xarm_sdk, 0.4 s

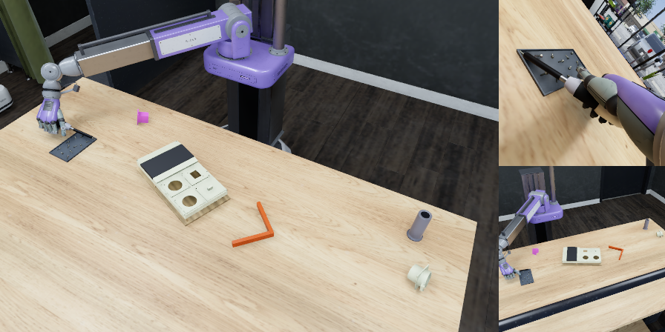R 729 -402 6, 0 -2 -100, 92 39 -1, 0, tips 64 97 79, 21 44 87, 5 36 81, -11 34 78, -28 38 73. Base. Camera 1427 808 1021, -62 -33 -71, -48 88 1
arm.set_servo_cartesian([729.2, -401.5, 6.1, -179.7, 1.3, 113.0])
arm.set_gripper_position(0)
arm.move_thumb(63.8, 96.7, 78.5)
arm.move_index(21.4, 44.3, 86.8)
arm.move_middle(5.3, 35.6, 81.5)
arm.move_ring(-10.9, 34.0, 77.6)
arm.move_little(-27.8, 38.2, 72.8)
base.move(0.0, 0.0, 0.0)

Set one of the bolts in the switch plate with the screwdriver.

arm.set_servo_cartesian([741.4, -407.7, 31.9, -178.6, 7.4, 115.7])
arm.move_thumb(64.2, 95.6, 79.3)
arm.move_index(21.4, 42.9, 83.1)
arm.move_middle(5.3, 35.4, 76.9)
arm.move_ring(-10.9, 33.1, 72.6)
arm.move_little(-27.8, 38.5, 72.2)
base.move(0.1, -0.3, 0.0)
